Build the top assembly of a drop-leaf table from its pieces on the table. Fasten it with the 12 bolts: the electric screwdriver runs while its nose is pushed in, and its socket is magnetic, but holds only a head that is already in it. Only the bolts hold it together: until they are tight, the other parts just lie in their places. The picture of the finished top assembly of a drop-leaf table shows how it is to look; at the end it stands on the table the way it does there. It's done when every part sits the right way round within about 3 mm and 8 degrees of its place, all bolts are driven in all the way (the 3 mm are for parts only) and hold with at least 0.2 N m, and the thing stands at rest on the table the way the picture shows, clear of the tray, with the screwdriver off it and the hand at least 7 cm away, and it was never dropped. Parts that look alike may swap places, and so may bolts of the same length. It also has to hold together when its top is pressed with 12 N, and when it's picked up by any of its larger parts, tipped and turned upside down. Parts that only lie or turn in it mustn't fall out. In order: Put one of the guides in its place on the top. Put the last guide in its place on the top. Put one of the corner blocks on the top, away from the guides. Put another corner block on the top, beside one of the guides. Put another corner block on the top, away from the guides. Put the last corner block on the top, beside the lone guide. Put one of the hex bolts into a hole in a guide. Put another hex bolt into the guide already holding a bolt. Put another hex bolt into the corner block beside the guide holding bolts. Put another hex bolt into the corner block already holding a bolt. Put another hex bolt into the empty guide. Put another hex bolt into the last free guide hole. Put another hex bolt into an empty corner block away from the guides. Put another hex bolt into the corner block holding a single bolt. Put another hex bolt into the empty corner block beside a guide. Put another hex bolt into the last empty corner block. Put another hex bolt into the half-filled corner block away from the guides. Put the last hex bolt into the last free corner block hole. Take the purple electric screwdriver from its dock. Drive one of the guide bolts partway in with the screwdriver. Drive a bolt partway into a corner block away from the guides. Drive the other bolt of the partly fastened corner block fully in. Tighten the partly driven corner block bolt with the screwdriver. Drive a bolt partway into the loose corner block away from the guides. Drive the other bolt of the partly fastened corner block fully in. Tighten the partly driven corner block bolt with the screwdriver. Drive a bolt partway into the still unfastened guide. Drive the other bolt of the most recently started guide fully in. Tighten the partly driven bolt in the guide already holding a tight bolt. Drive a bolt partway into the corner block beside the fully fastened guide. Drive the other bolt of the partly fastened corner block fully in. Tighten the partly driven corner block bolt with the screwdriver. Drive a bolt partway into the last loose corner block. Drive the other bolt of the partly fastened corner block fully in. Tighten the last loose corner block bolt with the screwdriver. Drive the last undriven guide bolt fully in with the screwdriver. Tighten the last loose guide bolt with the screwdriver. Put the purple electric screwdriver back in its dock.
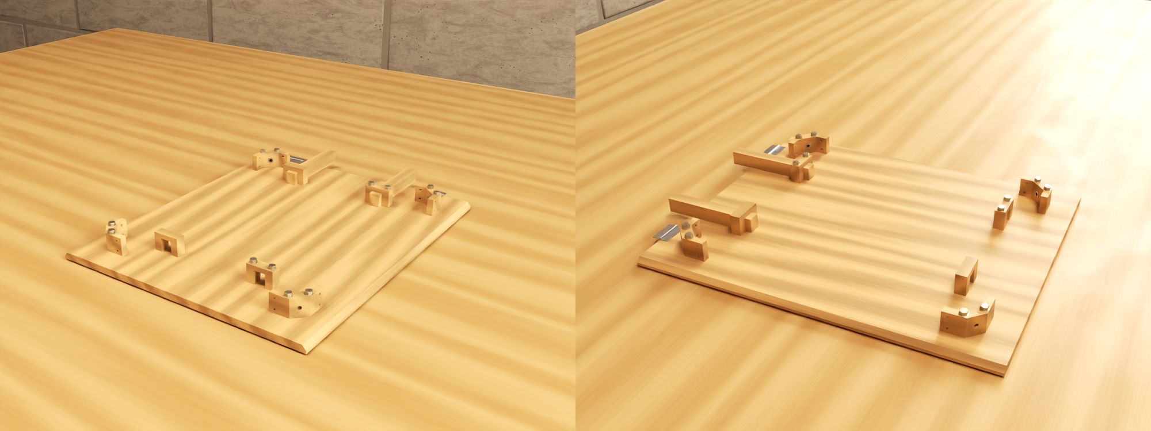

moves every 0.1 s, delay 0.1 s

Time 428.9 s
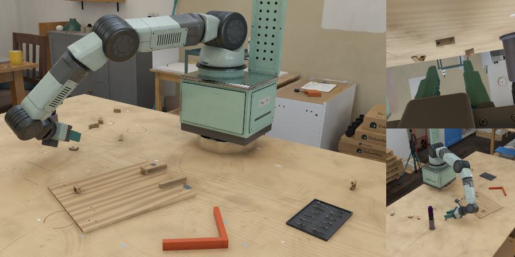C519 R408611544527547584405500531036e450529513

R500500501
hold
hold
hold
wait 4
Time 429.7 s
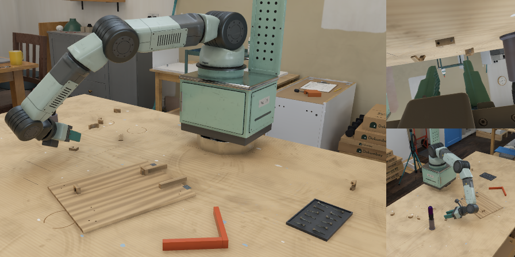C519 R408611544527547584405500531036e450530513

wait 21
R500503500
R500509500
R501515500
R501518500
R500516500
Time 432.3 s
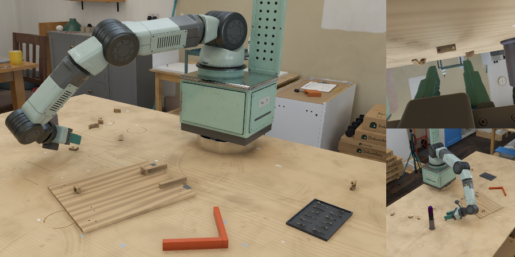C519 R408614544527547584405500531036e450533514

R500511500
R500505500
hold
hold
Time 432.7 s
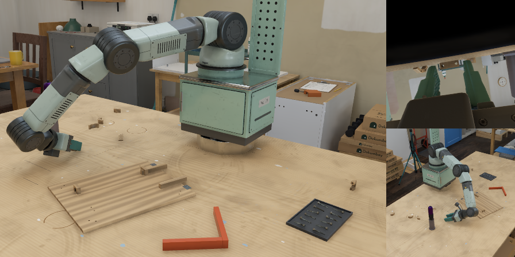C519 R408618544527547584405500531036e450538515

R500500500500500500493
hold
hold
R500500500500500500493
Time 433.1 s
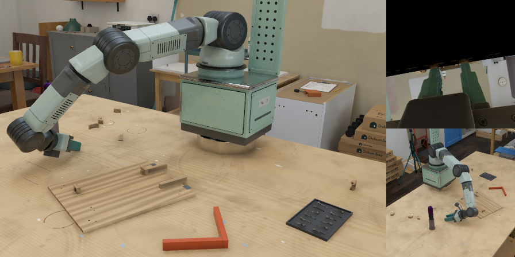C519 R408619544527547584405500531029e450538515

hold
R500500500500500500493
hold
hold
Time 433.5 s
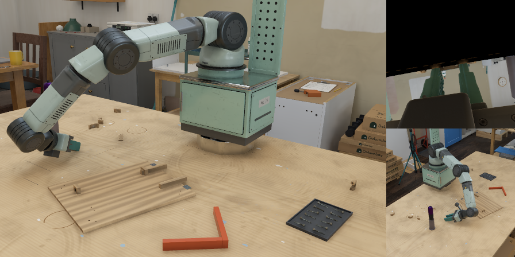C519 R408619544527547584405500531025e450538515

R500500500500500500504
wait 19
R500498500
R500493500
R503485497499501500500
R510475491495502501500
R519471484491504503500
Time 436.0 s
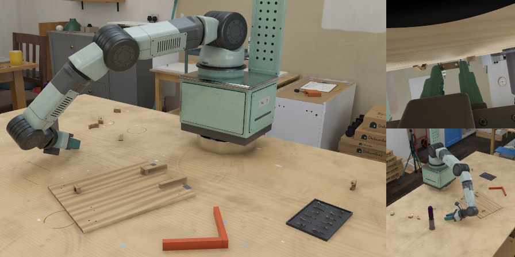C519 R408616544528547584405500531025e450534514

R525476479487505505500
R529484477485507506500
R532488474483508507500
R534492471482509508500
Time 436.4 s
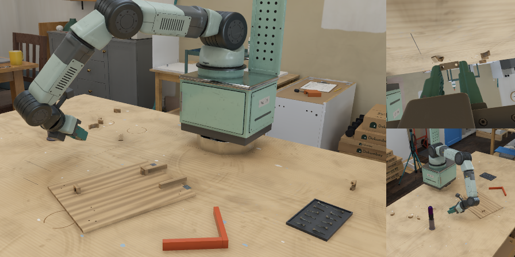C519 R417606536529562573407500537025e454511510

R538493467480509509500
R540494466479510510500
R542495464478510511500
R542497464479510512500
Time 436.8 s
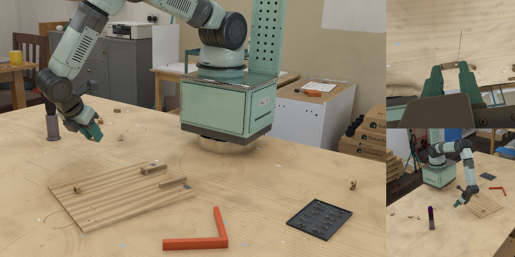C519 R432604524527582550413499549025e461490512

R541499465480510513500
R542500465480510514500
R541500466481510514500
R541501465481510515500
